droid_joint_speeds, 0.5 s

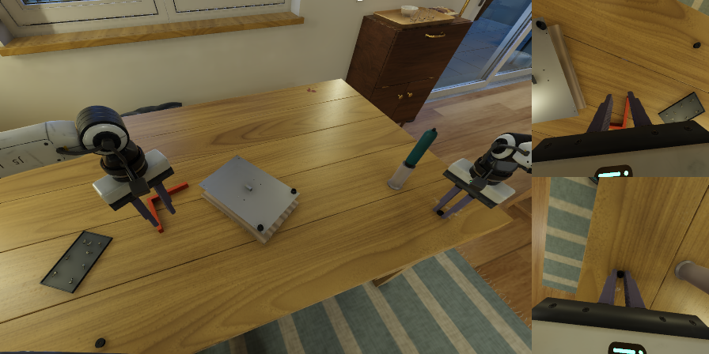R joints 80 50 -115 44 -69 63 -129, 522 -527 774, 0 1 -100, 87 50 0, 17. L joints 76 59 -87 111 -100 84 -77, 419 270 879, 0 0 -100, -77 64 0, 36. Torso joints 387. Base. Camera 147 3 1352, 65 2 -76, 4 -100 0

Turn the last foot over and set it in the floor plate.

[0.08, 0.05, -0.01, 0.11, -0.04, 0.03, 0.06, 0.89, 0.00, 0.00, 0.00, 0.00, 0.00, 0.00, 0.00, 0.72, 0.000, 0.000, 0.000, 0.000]
